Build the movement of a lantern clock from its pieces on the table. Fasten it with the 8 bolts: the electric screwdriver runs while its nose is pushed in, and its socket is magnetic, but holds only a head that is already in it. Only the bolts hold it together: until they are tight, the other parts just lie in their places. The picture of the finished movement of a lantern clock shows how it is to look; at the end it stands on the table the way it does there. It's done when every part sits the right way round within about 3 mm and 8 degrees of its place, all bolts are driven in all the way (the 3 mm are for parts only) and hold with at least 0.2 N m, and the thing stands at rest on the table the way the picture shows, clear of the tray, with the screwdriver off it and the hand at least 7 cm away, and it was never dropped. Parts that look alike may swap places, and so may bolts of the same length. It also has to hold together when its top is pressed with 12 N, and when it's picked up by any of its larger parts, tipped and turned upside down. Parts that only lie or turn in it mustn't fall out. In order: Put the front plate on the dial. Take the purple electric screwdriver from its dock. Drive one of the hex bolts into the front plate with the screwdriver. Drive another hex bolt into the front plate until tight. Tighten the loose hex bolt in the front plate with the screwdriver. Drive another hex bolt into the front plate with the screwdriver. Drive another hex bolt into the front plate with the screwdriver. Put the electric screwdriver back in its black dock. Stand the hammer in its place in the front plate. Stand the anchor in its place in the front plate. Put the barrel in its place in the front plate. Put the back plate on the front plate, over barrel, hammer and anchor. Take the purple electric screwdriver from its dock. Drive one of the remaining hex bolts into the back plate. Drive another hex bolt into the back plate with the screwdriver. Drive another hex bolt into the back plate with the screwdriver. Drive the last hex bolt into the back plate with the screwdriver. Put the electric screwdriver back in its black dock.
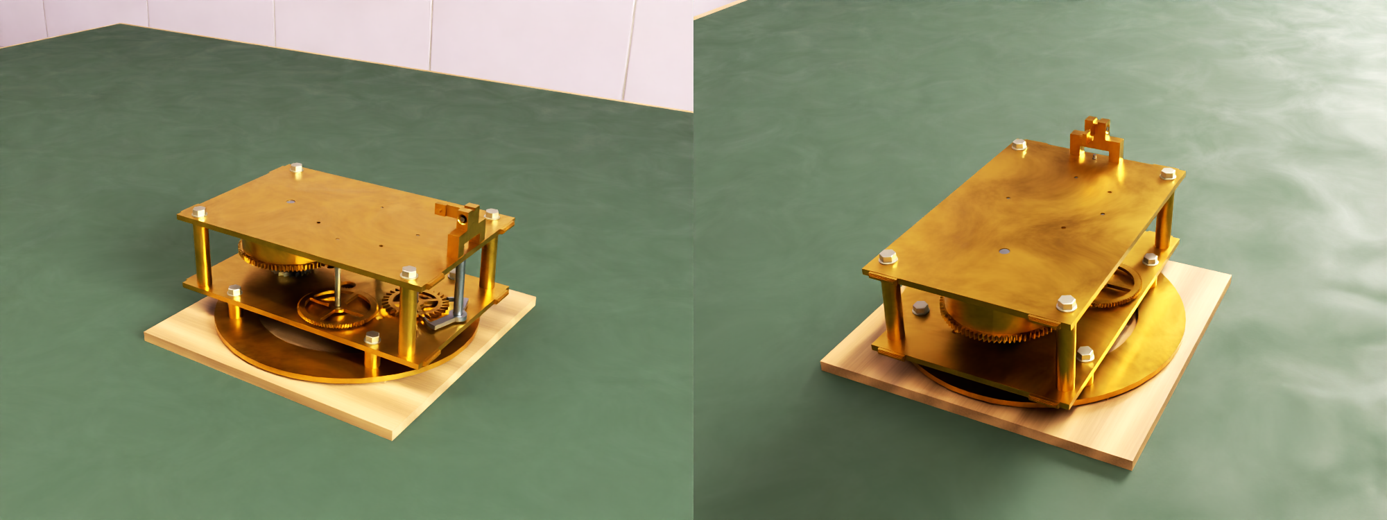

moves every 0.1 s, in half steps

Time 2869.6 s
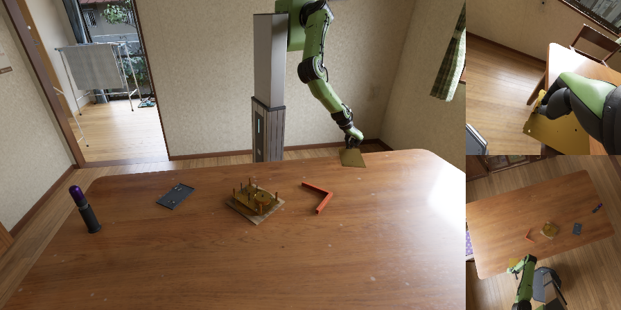C530 R645662532492599513597511477000t516543624i518550624m507545563r490543556e580557514

R513500501498508500500
R513500501498510500500
R511498501500510500500
R513498501500508500500
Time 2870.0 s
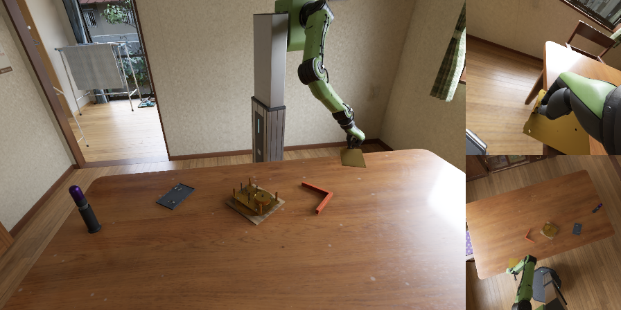C530 R648662532493599513595511471000t516543624i518550624m507545563r490543556e581559515

R513498501498508500500
R513498501498508500500
R512498499498508500500
R512498499498508500500
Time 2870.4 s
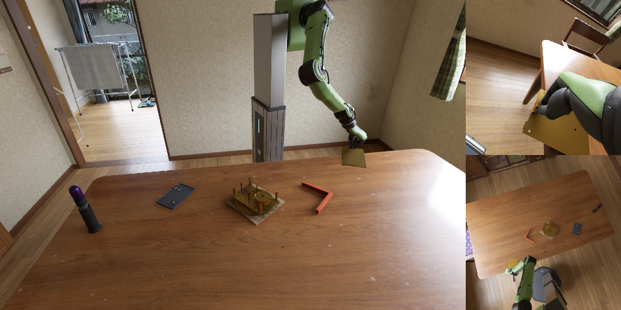C530 R650663532493599513593511465000t517543624i518550624m507545563r490543556e582560516

R512498499498508500500
R513498501498510500500
R513498501500510500500
R513498501500508500500
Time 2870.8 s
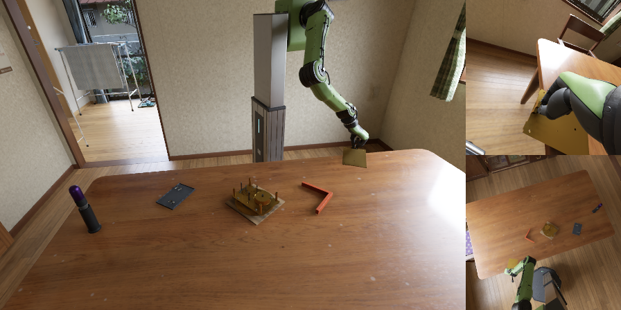C530 R653663532494599512590511459000t516543624i518550624m507545563r490543556e583562517

R513498501498508500500
R511498501498508500500
R511498501500508500500
R510498499500506500500
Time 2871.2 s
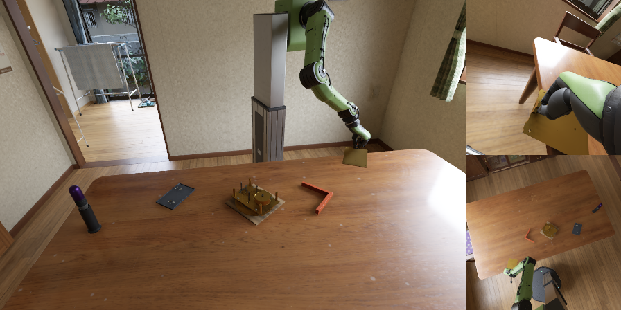C530 R655663532494599512588511453000t516543624i518550624m507545563r490543556e584564518

R508496500
R504498501498502500500
hold
R500498500
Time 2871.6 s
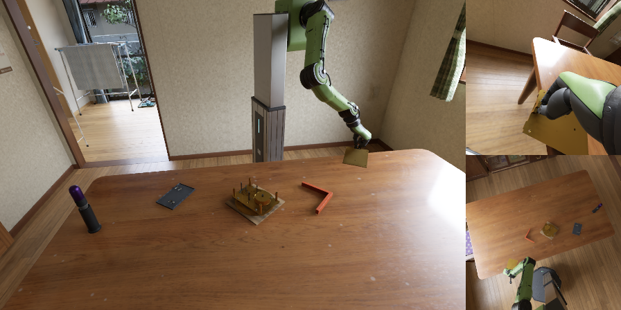C530 R656663532494599512587511452000t516543624i518550624m507545563r490543556e584565519

Rt501507498
hold
hold
Rt501508497
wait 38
Ri501492497
hold
hold
hold
hold
hold
hold
hold
hold
hold
hold
hold
hold
hold
hold
hold
hold
hold
hold
hold
hold
hold
hold
hold
hold
hold
hold
hold
hold
Rt502508497
hold
hold
hold
hold
hold
hold
hold
hold
hold
Rt501508497
hold
hold
Ri501491496
hold
hold
hold
hold
Ri501492497
hold
hold
hold
hold
hold
hold
hold
hold
hold
hold
hold
hold
Ri502491496
hold
hold
hold
hold
hold
hold
hold
hold
hold
hold
hold
hold
hold
hold
hold
hold
hold
hold
hold
hold
hold
hold
hold
R500498502500502500500
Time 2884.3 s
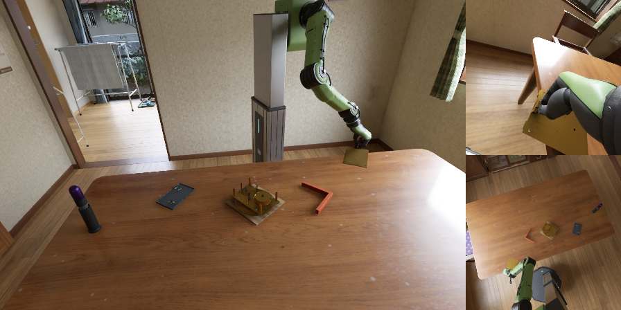C530 R656663532494599511587511452000t517543624i518550624m507545563r490543556e584564519

R502498501
R509498502500504500500
R513498501500506500500
R513498501500508500500
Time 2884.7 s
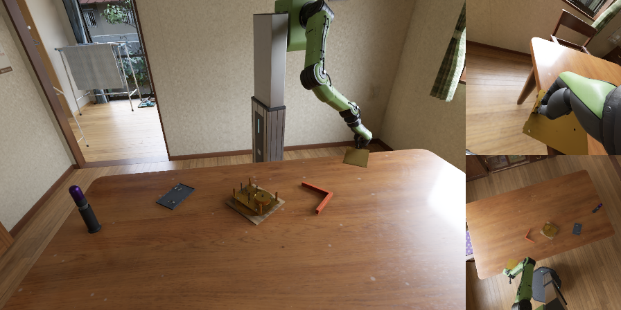C530 R658663532494599512586511450000t517543624i518549624m507545563r490543556e585565519

R513500501500508500500
R513500501498506500500
R513498501498506500500
R513496501500506500500
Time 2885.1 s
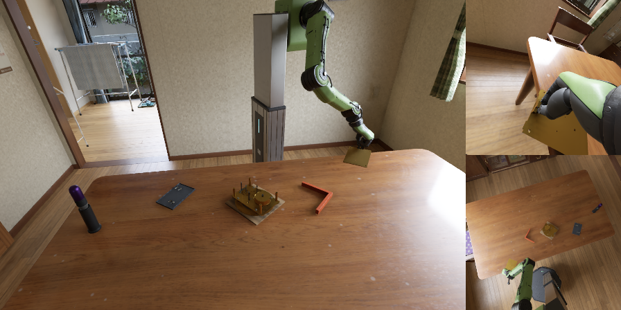C530 R660663532495599511583510445000t517543624i518549624m507545563r490543556e586567521

R512498499500508500500
R512498499498508500500
R512498499498506500500
R512496499500506500500
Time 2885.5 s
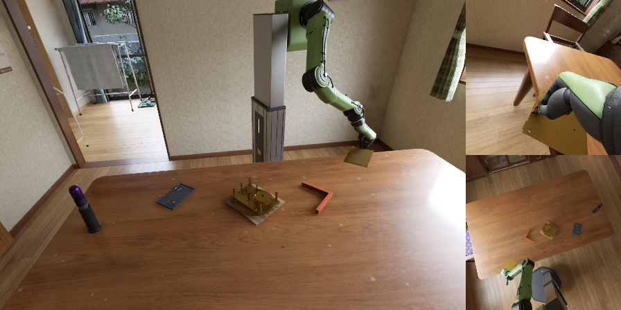C530 R663663532495599510580510441000t517543624i518549624m507545563r490543556e588569522

R512498499500506500500
R513498501500506500500
R513496501500506500500
R512496499498508500500
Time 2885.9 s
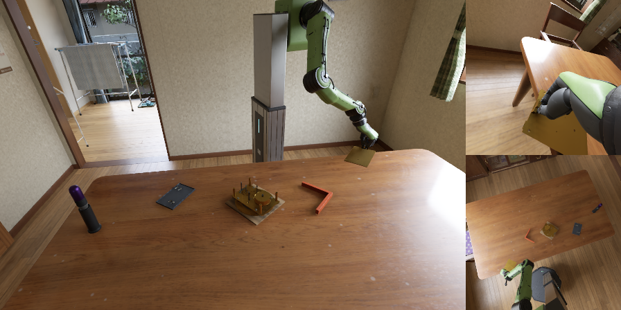C530 R665663532496599510577510437000t517543624i518549624m507545563r490543556e590570523

R512496499498508500500
R512498499500506500500
R512498499500506500500
R512498497498506500500
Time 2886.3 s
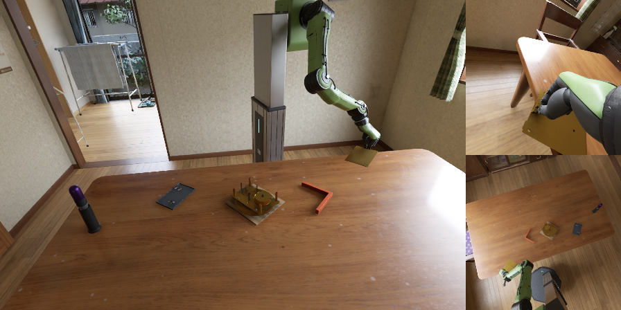C530 R668663531496599510574509433000t517543624i518549624m507545563r490543556e591572524

R512498499498506500500
R512498499500506500500
R510498499500508500500
R510496499500508500500
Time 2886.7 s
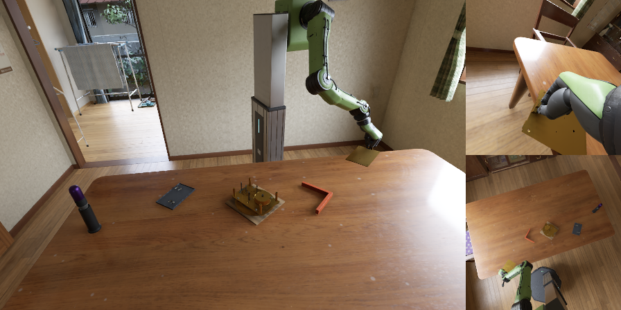C530 R670663531497600509570509430000t517543624i518549624m507545563r490543556e593573525

R513496501500506500500
R512498499500506500500
R512498499500506500500
R512498499498506500500
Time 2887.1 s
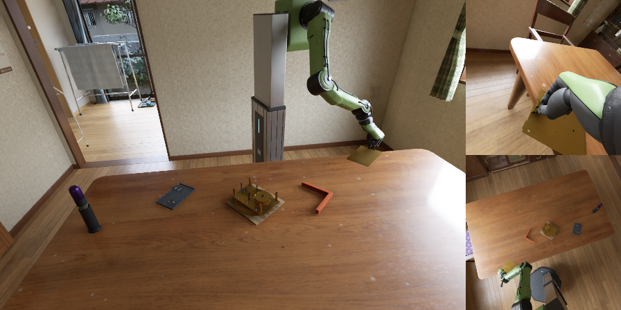C530 R673663530497600509567509426000t517543624i518549624m507545563r490543556e595575526

R512496499500506500500
R512496499500506500500
R512498499500506500500
R512498499500506500500
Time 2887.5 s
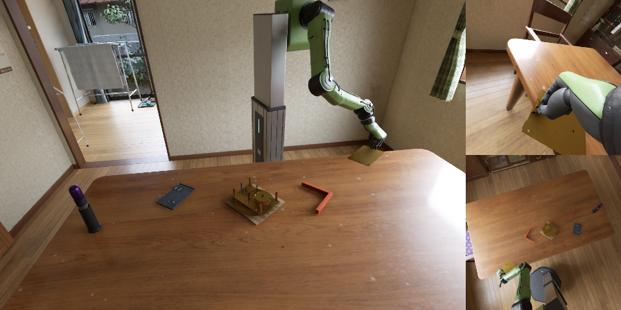C530 R675663530498600509564508423000t517543624i518549624m507545563r490543556e597576528

R510498499498506500500
R512496499498506500500
R512498499500506500500
R512498499500506500500
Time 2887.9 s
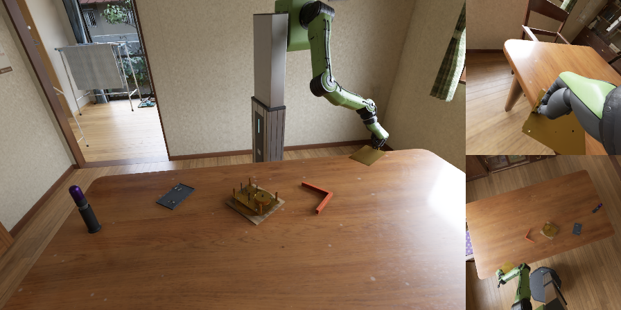C530 R678663529498600509560508420000t517543624i518549624m507545563r490543556e600577529

R510498499500506500500
R510498499500506500500
R510498498500506500500
R512498499500506500500
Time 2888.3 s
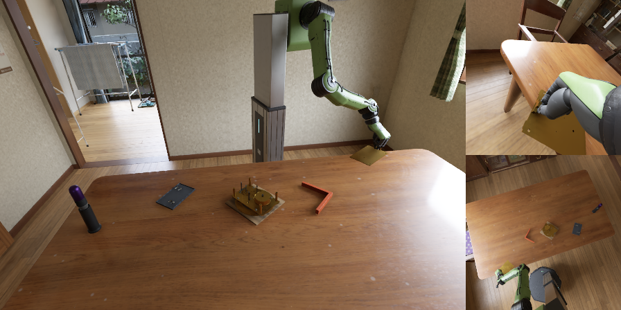C530 R680663529498600508556508418000t517543623i518549624m507545563r490543556e602578530

R512498499500506500500
R512498499500504500500
R512498499500504500500
R514498498500506500500
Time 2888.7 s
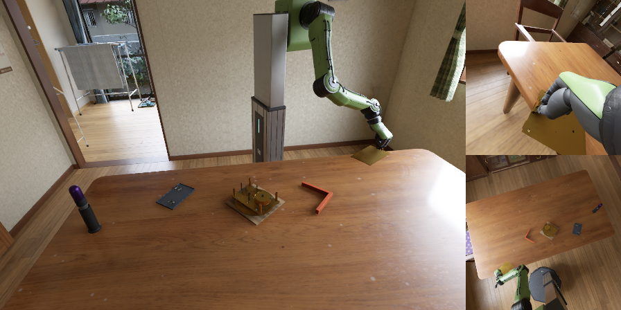C530 R683663528499600508553508416000t517543623i518549624m507545563r490543556e604579531

R514498498500506500500
R512498499500506500500t500507498
R512496499
R510496498500504500500
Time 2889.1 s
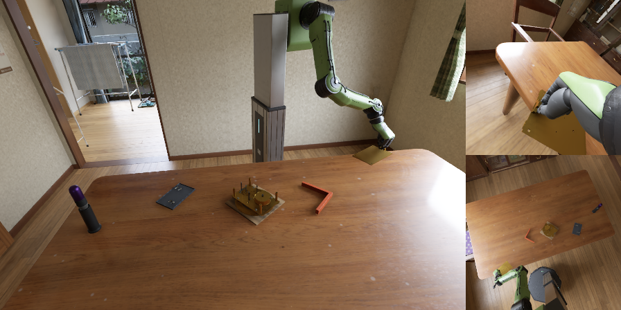C530 R685663528499600508550508414000t517543624i518549624m507545563r490543556e607580533

R510498498500506500500
R512498499
R513498501500504498500t501508497
R513498501501504498500
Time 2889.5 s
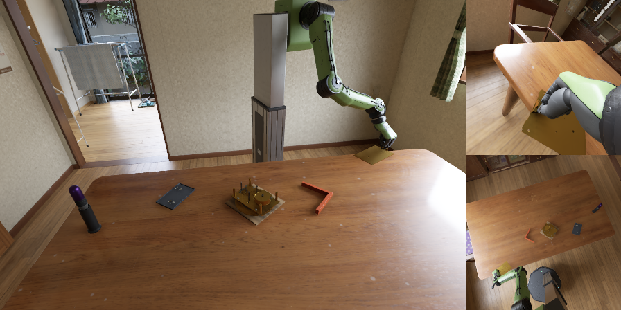C530 R688663528500600508547508412000t517543624i518549624m507545563r490543556e609581534

R513498501500504498500
R515498500500504500500
R513498501500504500500
R513498501
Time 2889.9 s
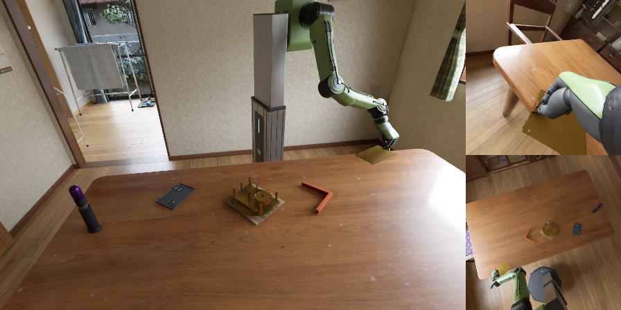C530 R690663527500600509544508411000t517543624i518549624m507545563r490543556e612581535

R513496501500504498500
R511496501501504498500
R511498501
R513498501500502500500
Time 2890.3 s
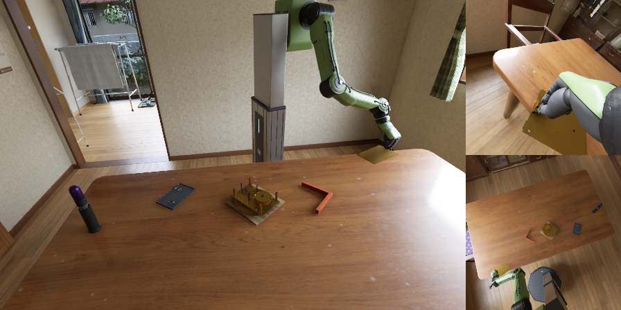C530 R693663527502600509542508410000t517543624i518549624m507545563r490543556e613582536

R513498503500504500500
R513498503500504500500
R511498501500504500500
R513496501501504498500
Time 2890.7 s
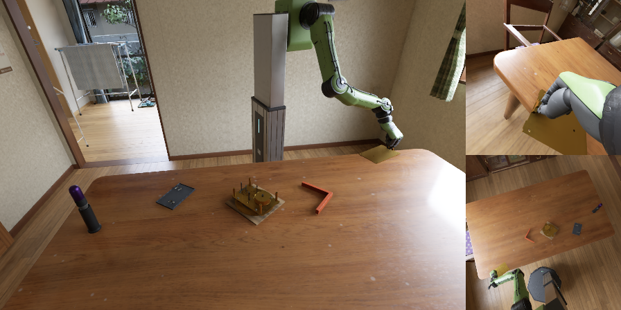C530 R696663528502600510540508409000t517543624i518549624m507545563r490543556e616582538

R511498501
R511498501500502500500
R513498501500504500500
R510498499
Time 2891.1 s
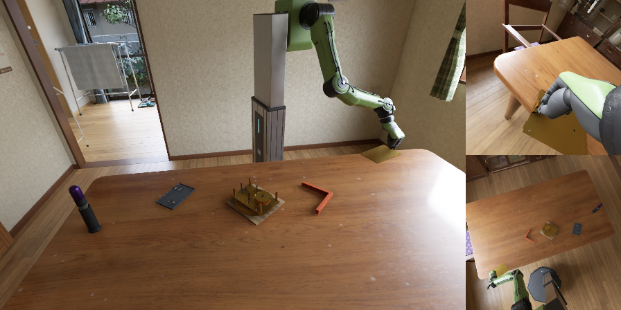C530 R698663528502599510538509408000t517543624i518549624m507545563r490543556e619582539

R508500500
hold
hold
hold
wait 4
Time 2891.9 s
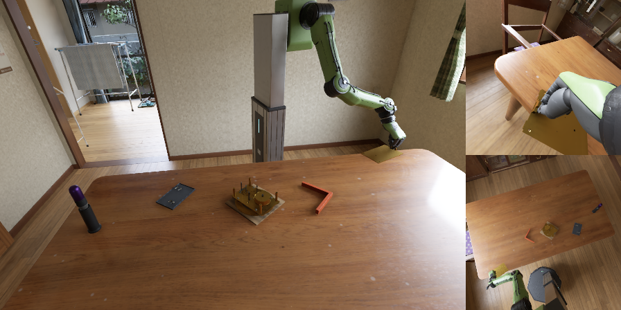C530 R699663528503599510537509408000t517543624i518549624m507545563r490543556e620582539

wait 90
Ri501493497
hold
hold
hold
hold
hold
hold
hold
hold
hold
hold
hold
hold
hold
hold
hold
hold
hold
Rt501508497
hold
hold
hold
hold
hold
hold
hold
hold
hold
hold
hold
hold
hold
hold
hold
hold
hold
R502498501
R503498503
R507498504
